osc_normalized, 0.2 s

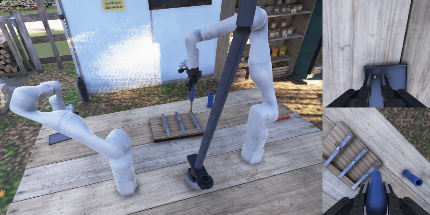R 491 -157 990, 0 -1 -100, 65 -76 1, 32. L 565 660 788, 0 0 -100, -99 -10 0, 18. Camera -545 268 1596, 81 -17 -56, -24 -97 -5

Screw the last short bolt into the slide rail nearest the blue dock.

[0.000, 0.000, 0.000, 0.000, 0.000, 0.000, 0.48, 0.000, 0.000, 0.000, 0.000, 0.000, 0.000, 0.58]
